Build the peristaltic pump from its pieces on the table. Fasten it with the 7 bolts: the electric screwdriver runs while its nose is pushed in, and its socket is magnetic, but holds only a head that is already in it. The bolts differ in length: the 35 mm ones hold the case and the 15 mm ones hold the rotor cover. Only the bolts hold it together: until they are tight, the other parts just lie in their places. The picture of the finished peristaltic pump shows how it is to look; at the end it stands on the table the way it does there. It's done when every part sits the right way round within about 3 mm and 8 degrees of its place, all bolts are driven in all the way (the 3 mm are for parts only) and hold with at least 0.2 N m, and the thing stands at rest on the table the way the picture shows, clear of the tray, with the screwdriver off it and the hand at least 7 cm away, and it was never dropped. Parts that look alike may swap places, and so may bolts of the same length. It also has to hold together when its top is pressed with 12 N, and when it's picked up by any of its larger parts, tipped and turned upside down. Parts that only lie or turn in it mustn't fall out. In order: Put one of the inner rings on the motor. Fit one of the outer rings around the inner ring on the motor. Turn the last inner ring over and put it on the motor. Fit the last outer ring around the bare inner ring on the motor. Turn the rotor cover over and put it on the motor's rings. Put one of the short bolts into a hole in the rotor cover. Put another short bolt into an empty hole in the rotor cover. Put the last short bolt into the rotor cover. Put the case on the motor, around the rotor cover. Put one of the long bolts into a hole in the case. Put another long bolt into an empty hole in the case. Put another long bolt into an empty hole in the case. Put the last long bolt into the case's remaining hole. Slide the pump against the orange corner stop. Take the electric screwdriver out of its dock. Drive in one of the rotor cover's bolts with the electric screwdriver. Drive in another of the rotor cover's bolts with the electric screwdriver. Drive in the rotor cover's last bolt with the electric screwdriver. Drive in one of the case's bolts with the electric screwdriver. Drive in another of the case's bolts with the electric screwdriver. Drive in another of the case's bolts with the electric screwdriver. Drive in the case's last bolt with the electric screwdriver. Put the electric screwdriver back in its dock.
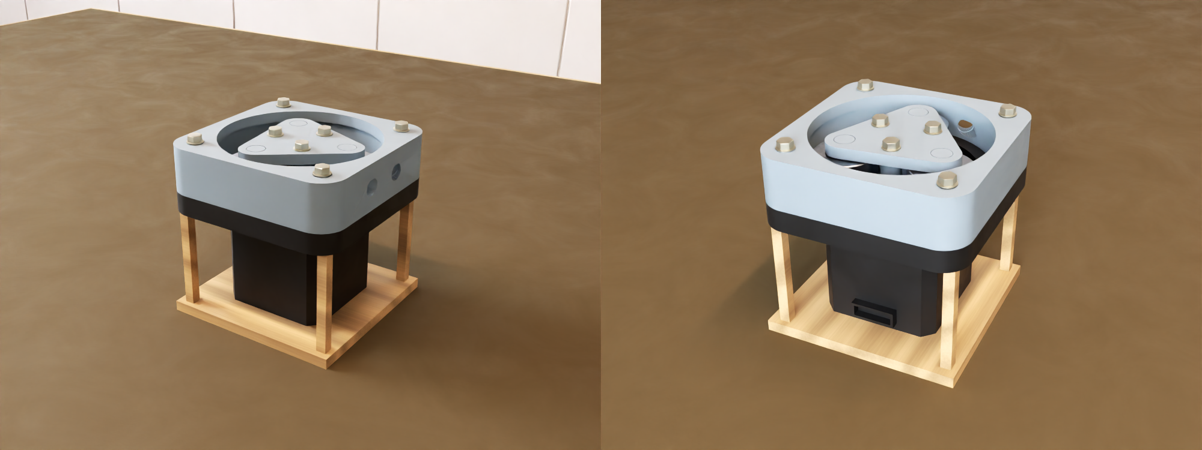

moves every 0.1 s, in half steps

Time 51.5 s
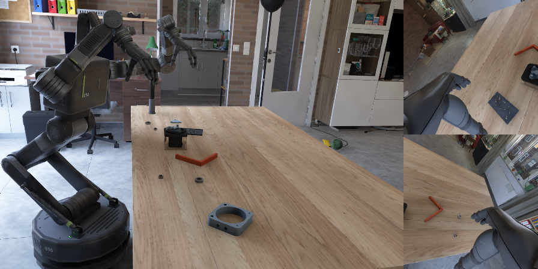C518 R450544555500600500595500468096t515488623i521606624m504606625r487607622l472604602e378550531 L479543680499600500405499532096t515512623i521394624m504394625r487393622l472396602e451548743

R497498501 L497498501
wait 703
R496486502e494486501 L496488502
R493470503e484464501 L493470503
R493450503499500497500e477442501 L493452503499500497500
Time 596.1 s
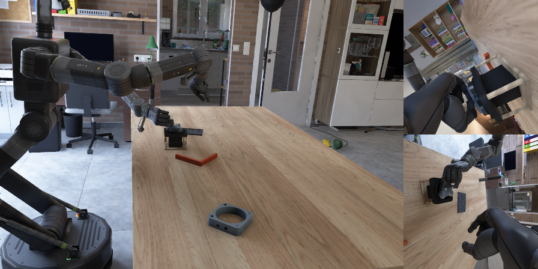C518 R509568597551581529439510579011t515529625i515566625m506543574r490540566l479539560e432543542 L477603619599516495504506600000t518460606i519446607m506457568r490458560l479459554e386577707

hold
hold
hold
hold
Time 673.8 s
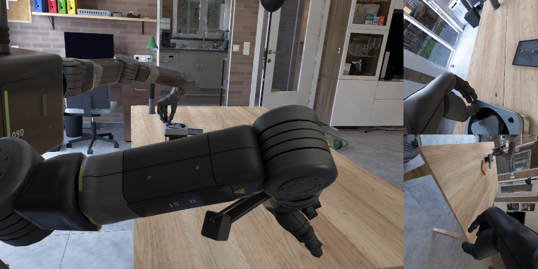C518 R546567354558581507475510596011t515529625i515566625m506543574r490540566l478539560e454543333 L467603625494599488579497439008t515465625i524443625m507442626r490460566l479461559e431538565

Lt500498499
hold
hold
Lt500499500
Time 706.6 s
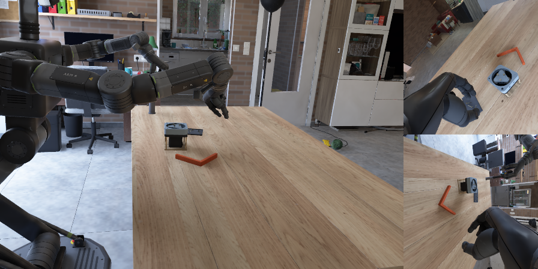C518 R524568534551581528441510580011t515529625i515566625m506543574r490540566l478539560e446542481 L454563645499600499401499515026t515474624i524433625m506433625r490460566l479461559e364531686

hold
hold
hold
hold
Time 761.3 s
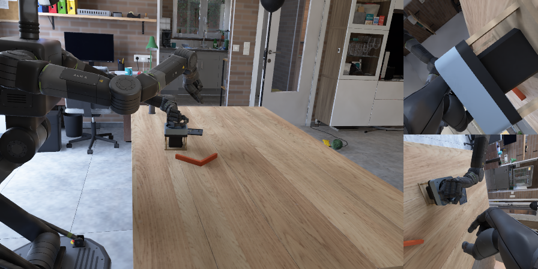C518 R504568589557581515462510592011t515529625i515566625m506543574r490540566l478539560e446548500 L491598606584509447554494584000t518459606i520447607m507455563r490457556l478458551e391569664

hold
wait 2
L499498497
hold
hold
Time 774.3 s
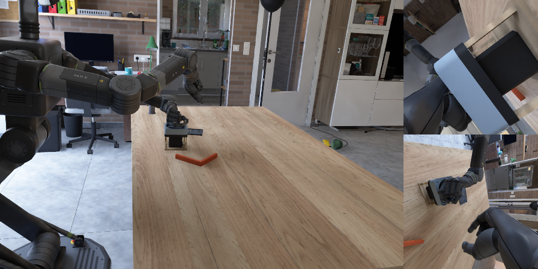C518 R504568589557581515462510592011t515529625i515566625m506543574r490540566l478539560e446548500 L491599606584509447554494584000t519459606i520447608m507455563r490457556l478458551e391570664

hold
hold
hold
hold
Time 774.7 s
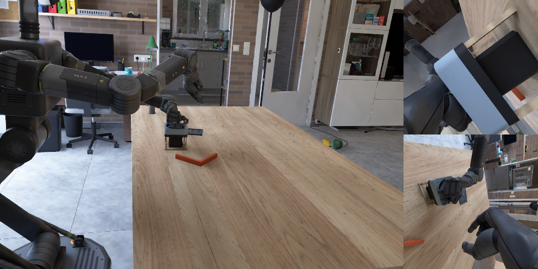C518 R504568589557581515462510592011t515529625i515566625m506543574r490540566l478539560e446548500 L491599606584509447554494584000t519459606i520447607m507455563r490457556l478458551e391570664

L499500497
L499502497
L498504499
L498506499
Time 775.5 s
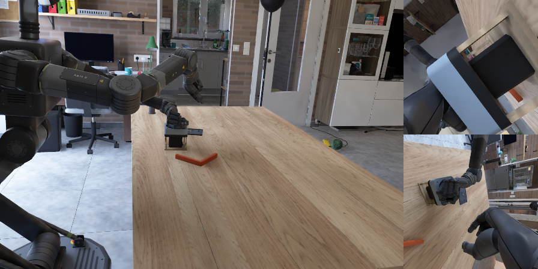C518 R504568589557581515462510592011t515529625i515566625m506543574r490540566l478539560e446548500 L491601606584509447554494584000t519459606i520447607m507455563r490457556l478458551e391571663

hold
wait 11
Lt500495498
hold
hold
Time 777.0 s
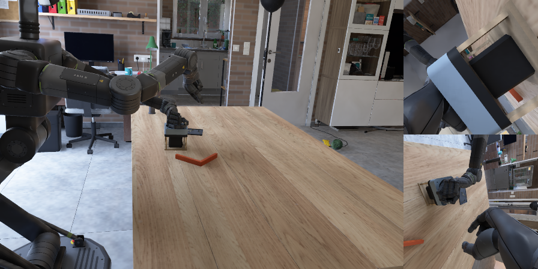C518 R504568589557581515462510592011t515529625i515566625m506543574r490540566l478539560e446548500 L491601606584509447554494584000t519459606i520447607m507455563r490457556l478458551e391571663

hold
hold
hold
hold
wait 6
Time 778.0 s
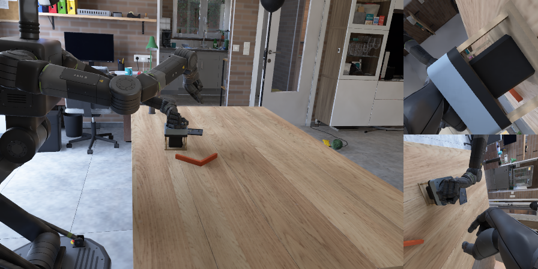C518 R504568589557581515462510592011t515529625i515566625m506543574r490540566l478539560e446548500 L491601606584509447554494584000t519459606i520447608m507455563r490457556l478458551e391571663

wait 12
Lt500496497
hold
hold
hold
hold
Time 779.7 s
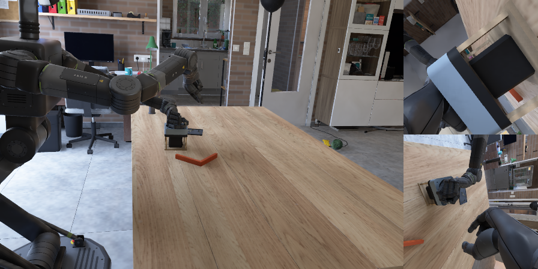C518 R504568589557581515462510592011t515529625i515566625m506543574r490540566l478539560e446548500 L491601606584509447554494584000t519459606i520447607m507455563r490457556l478458551e391571663

hold
hold
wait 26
Lt500497498i500503498
Lt500499499i500501499
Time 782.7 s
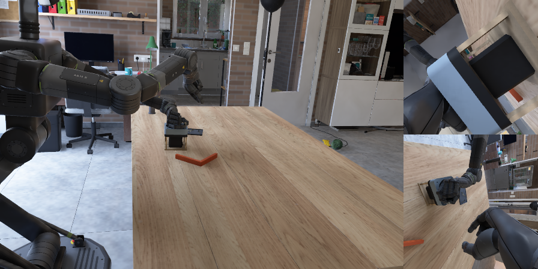C518 R504568589557581515462510592011t515529625i515566625m506543574r490540566l478539560e446548500 L491601606584509447554494584000t519459606i520447607m507455563r490457556l478458551e391571663

Lt500501500i500499500
Li500498500
Lt500502500i500498500
Lt500505500i500495500m500501502r500501502l500501502
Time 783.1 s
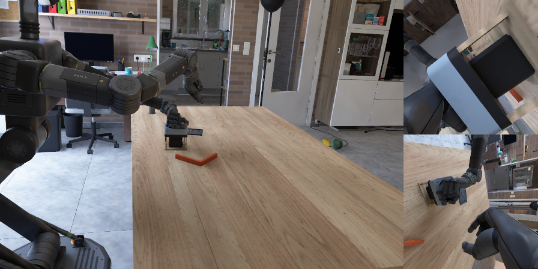C518 R504568589557581515462510592011t515529625i515566625m506543574r490540566l478539560e446548500 L491601606584509447554494584000t519460606i520445607m507455563r490457556l478458551e391571663

Lt499508501i499493500m500501506r500501505l500501504
Lr500501505l500501504
Lt499504500m500500506r500501506l500501505
Li499499501m500500505r500501505l500501504
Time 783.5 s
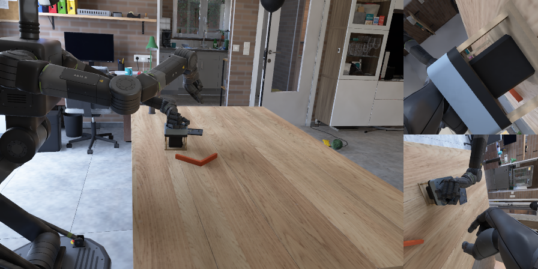C518 R504568589557581515462510592011t515529625i515566625m506543574r490540566l478539560e446548500 L491601606584509447554494584005t518468607i519438607m507457569r490459561l478460556e391571663

Lm500500504r500501504l500501504
Lm500500503
L497498498r500500501
hold
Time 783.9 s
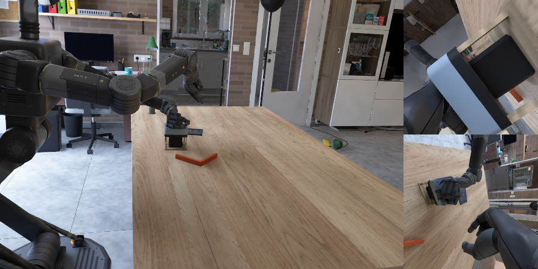C518 R504568589557581515462510592011t515529625i515566625m506543574r490540566l478539560e446548500 L491601606584509447554494584006t518468606i518438608m507457574r490460565l478461560e391571663

L496496499r500500501
L494492501
L492488502
L489482505
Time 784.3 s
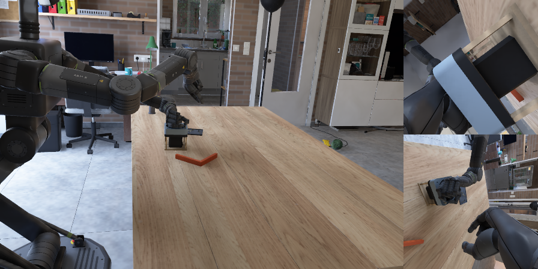C518 R504568589557581515462510592011t515529625i515566625m506543574r490540566l478539560e446548500 L490600607584509447554494584006t518468606i518438608m507457574r490460566l478461560e390570664

L487474508499498502500
L488470511495494504500t500498499i501503498m500500499r500500499l501500499
L489470512491490506500t500495498i501506497m500500497r500500497l501500498
L492472519489486509500t500493498i501507497l501500497
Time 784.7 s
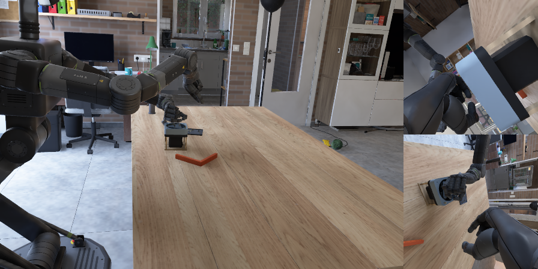C518 R504568589557581515462510592011t515529625i515566625m506543574r490540566l478539560e446548500 L488594610586510451549500587001t518465605i519442606m507457572r490460564l479460558e386568668

L496474524484482513500m500500497r500500497
L500482524480478515500t499503502i499496502m500500502r500500502l500500502
L502488526479474517500r500500502l500500502
L503490527479472517500
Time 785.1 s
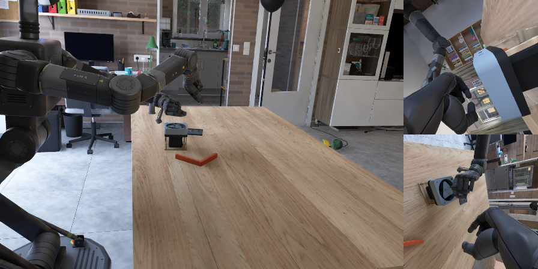C518 R504568589557581515462510592011t515529625i515566625m506543574r490540566l478539560e446548500 L489592616591514462536515592001t517465606i518441607m507457573r490460565l479461559e381569672

L504492529477472518500t500502501m500500501r500500501l500500501
L505492528477472518500
L505494528477472518500
L503494527476472517500
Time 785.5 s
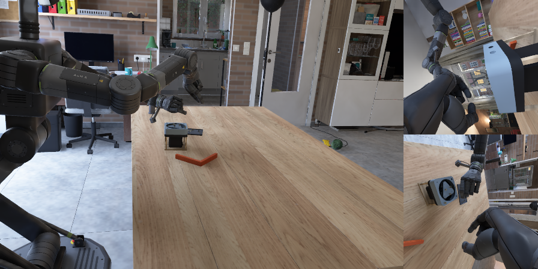C518 R504568589557581515462510592011t515529625i515566625m506543574r490540566l478539560e446548500 L491591623595524480511535593004t517467607i518439608m507457574r490460566l479461560e376570674

L502494528477472518500
L503496527477472518500
L505496528479472517500
L505500528479472517500
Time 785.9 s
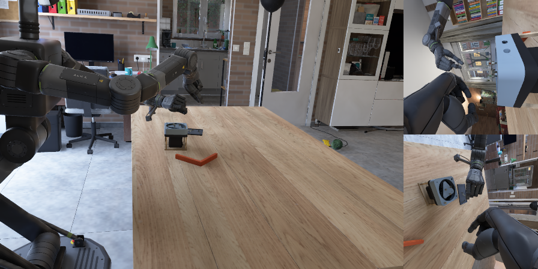C518 R504568589557581515462510592011t515529625i515566625m506543574r490540566l478539560e446548500 L492592631594535494487550586004t517467607i518439608m507457574r490460566l479461560e371571675

L507498529477472518500
L507500529477472518500
L506500531477472518500
L505502528477472518500
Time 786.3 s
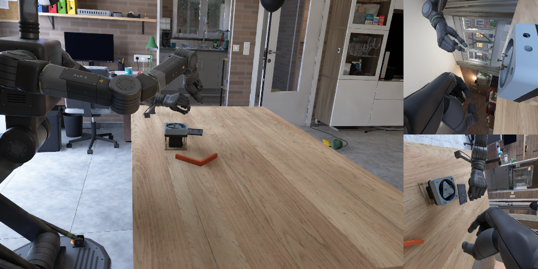C518 R504568589557581515462510592011t515529625i515566625m506543574r490540566l478539560e446548500 L493593638588548505463559572004t517467607i518439608m507457574r490460566l479461560e369573675

L507502529477472518500
L507504529477472518500
L507502529479472517500
L507506529479472517500
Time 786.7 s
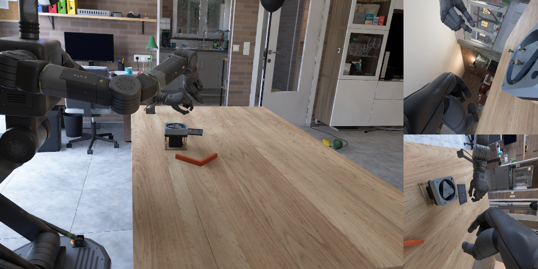C518 R504568589557581515462510592011t515529625i515566625m506543574r490540566l478539560e446548500 L495595644578561513442563553004t517467607i518439608m507457574r490460566l479461560e368576673

L507508529477472518500
L508508530477472518500
L508508530477472518500
L508510530477472518500
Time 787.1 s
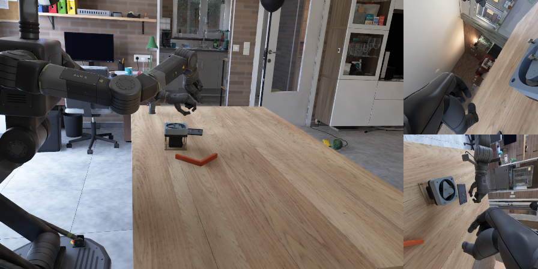C518 R504568589557581515462510592011t515529625i515566625m506543574r490540566l478539560e446548500 L496598651566574516426560529004t517467607i518439608m507457574r490460566l479461560e370578671

L508512530477472518500
L508512530479472517500
L507512532480472518500
L507512532479474520500
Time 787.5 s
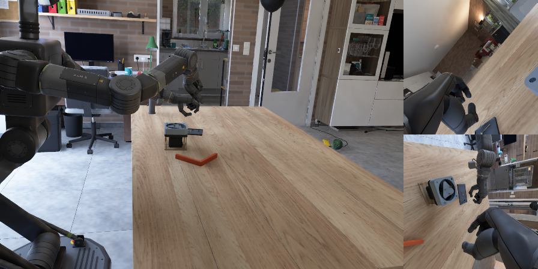C518 R504568589557581515462510592011t515529625i515566625m506543574r490540566l478539560e446548500 L497602658552584516415552504004t517467607i518439608m507457574r490460566l479461560e374579668

L506512533477472518500
L508514535477472518500
L508518535477472518500
L509518533477472518500
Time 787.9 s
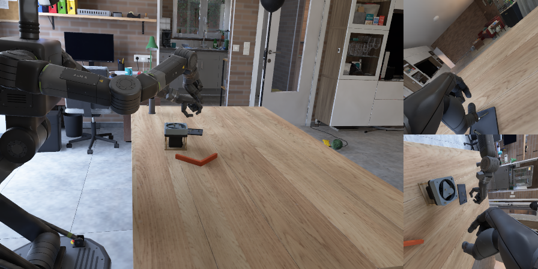C518 R504568589557581515462510592011t515529625i515566625m506543574r490540566l478539560e446548500 L499607665537593509410538479004t517467607i518439608m507457574r490460566l479461560e380579665

L508522530479472520500
L508522530480472518500
L508524535479472517500
L506526533479474517500
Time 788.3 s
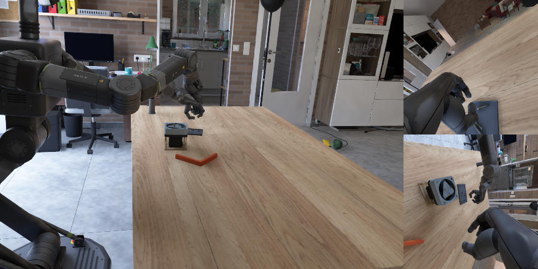C518 R504568589557581515462510592011t515529625i515566625m506543574r490540566l478539560e446548500 L500613672523597500412521457004t517467607i518439608m507457574r490460566l479461560e388577661

L507530529481476516500
L506534523485480514500
L505538518488484511500
L505536511493488507500
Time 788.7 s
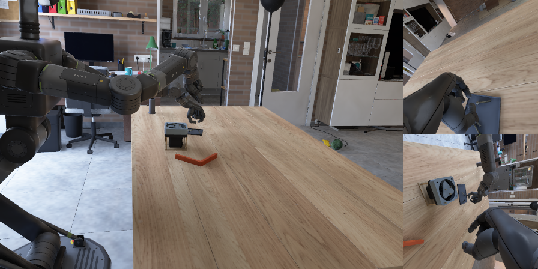C518 R504568589557581515462510592011t515529625i515566625m506543574r490540566l478539560e446548500 L501621676514599492417507444004t517467607i518439608m507457574r490460566l479461560e396574656

L505532503495492504500
L506524499
L504516498
L499506497
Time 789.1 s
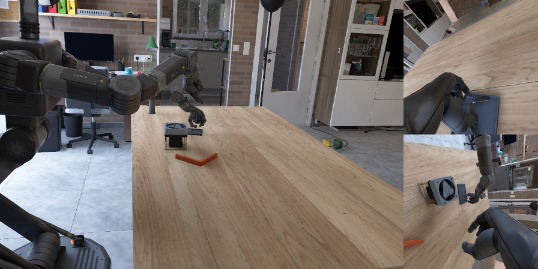C518 R504568589557581515462510592011t515529625i515566625m506543574r490540566l478539560e446548500 L503626677513599490419505442004t517467607i518439608m507457574r490460566l479461560e399574653

hold
hold
hold
L499496497
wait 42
L499498497500502500500
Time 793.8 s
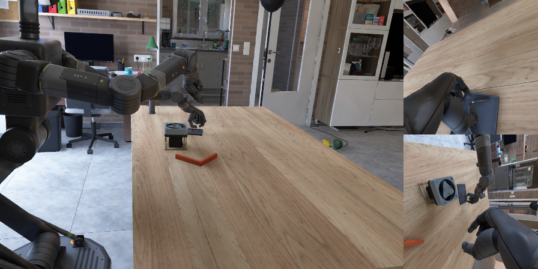C518 R504568589557581515462510592011t515529625i515566625m506543574r490540566l478539560e446548500 L503626676513599491419505442004t517467607i518439608m507457574r490460566l479461560e399574653

L501500496500506500500
L502500494500510500500
L503500492500512500500
L504502491501512498500
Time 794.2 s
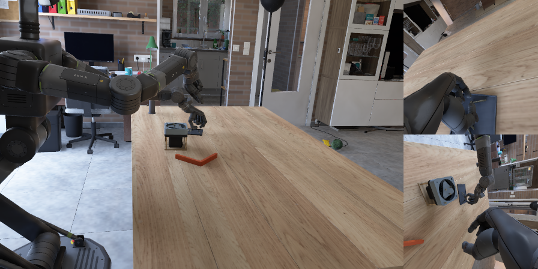C518 R504568589557581515462510592011t515529625i515566625m506543574r490540566l478539560e446548500 L504627676512599489415505448004t517467607i518439608m507457574r490460566l479461560e400574652

L503504492501514498500
L503506492500514500500
L502504494500512500500
L502504494
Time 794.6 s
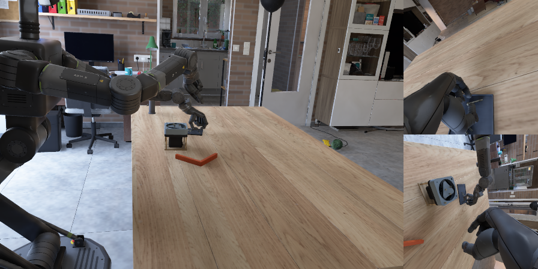C518 R504568589557581515462510592011t515529625i515566625m506543574r490540566l478539560e446548500 L504629675511599489411505455004t517467607i518439608m507457574r490460566l479461560e401573651

L499506494
L498506496
L497506498
L498504499
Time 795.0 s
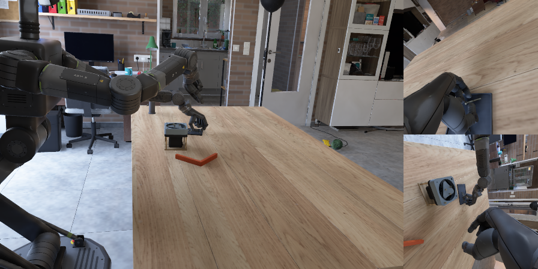C518 R504568589557581515462510592011t515529625i515566625m506543574r490540566l478539560e446548500 L505631674511599489410505456004t517467607i518439608m507457574r490460566l479461560e401573651

L497502498
L497500498
L497500498
L499500497
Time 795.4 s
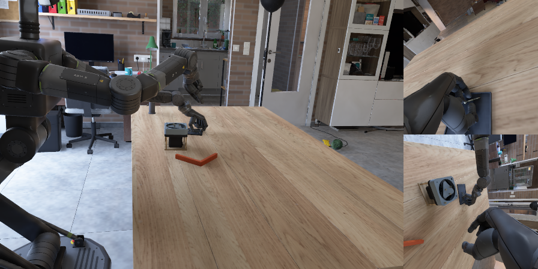C518 R504568589557581515462510592011t515529625i515566625m506543574r490540566l478539560e446548500 L504632674511599489411505456004t517467607i518439607m507457574r490460566l479461560e402573650

L499500497
L497502498
L497496498
Li500500501
Li500500501
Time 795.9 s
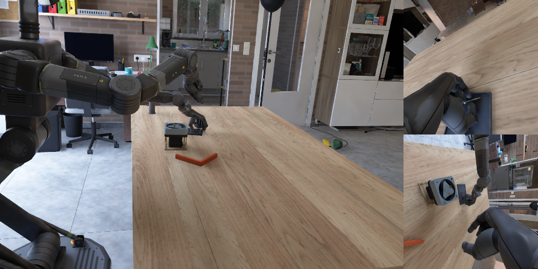C518 R504568589557581515462510592011t515529625i515566625m506543574r490540566l478539560e446548500 L505632674511599489411505456004t517467607i518440608m507457574r490460566l479461560e402573650

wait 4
Lt500499499i500501499
L498500496t500497498i500503498m500500499r500500499l500500499
L498502496t501495498i501504498m500500497r500500497l500500497
Li501504499m500500497
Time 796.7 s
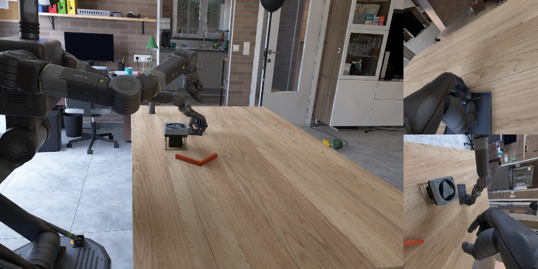C518 R504568589557581515462510592011t515529625i515566625m506543574r490540566l478539560e446548500 L505632674511599489411505456000t518464605i519442606m507457572r490460565l479461558e402573650

Lm500500497r500500497l501500497
Lt500498499i500502500m500500497r500500497l501499498
Li500502500m500500497l500499498
L498500499t500498500i500502500m500500497r500500497l500500498
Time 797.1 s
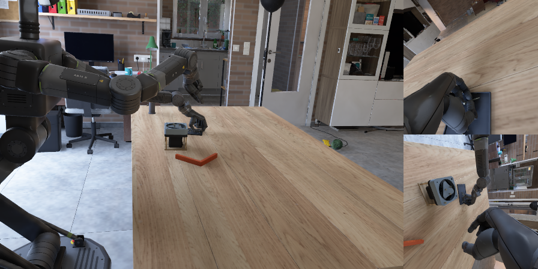C518 R504568589557581515462510592011t515529625i515566625m506543574r490540566l478539560e446548500 L505632674511599489411505456000t518461604i519445606m507457568r490460561l479460555e402573650

L498502499t500498500i500502500m500500497r500499497l500500498
L497504498t500498500i500502500m500500497l500500498
Lm500500497r500499497l500499498
Lm500499498r500499498
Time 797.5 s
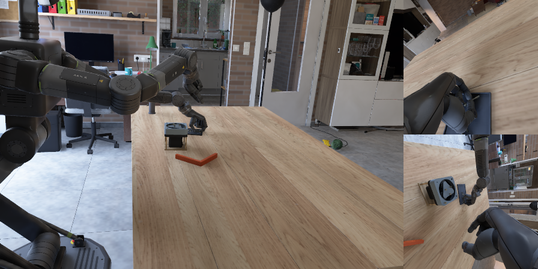C518 R503568589557581515462510592011t515529625i515566625m506543574r490540566l478539560e446548500 L505632674512599489411506456000t518460605i519446606m507457565r490459558l479460553e402573650

Lt500499500i500501500m500499500r500499499
L497506498t500500501i500500501m500499502r500500501l500500501
Lt500498500i500502500r500500502l500500502
Lt500497499m499500500r500499500l500500501
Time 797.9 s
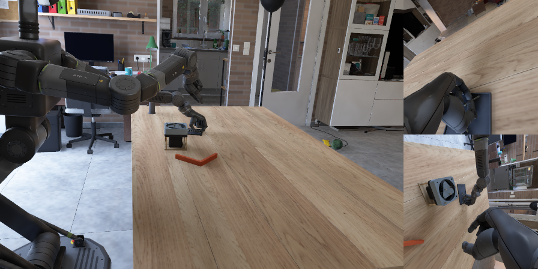C518 R503568589557581515462510592011t515529625i515566625m506543574r490540566l478539560e446548500 L505632674512599489411506456000t518460605i519446606m507456566r490458558l478459553e402573649

Li500503499l500500499
Lm500500498r500499498l500499498
hold
Lt500496498
Lm500499499
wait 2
Lr500500499
hold
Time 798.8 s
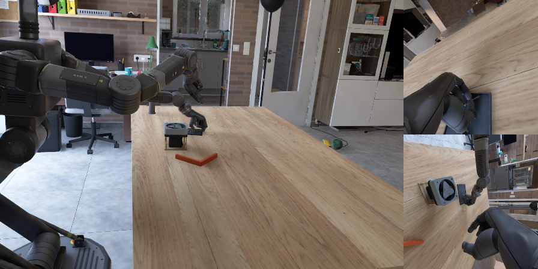C518 R503568589557581515462510592011t515529625i515566625m506543574r490540566l478539560e446548500 L505632674512599489411506456000t518460605i519446606m507455563r490457556l478458551e402573649

Le507514476
hold
L495506497
hold
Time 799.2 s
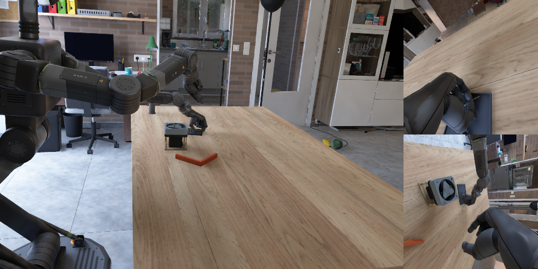C518 R503568589557581515462510592011t515529625i515566625m506543574r490540566l478539560e446548500 L505632674512599489411506456000t518460605i519446606m507455563r490457556l478458551e403575647

hold
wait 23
L495504497
L495502497
L494496498
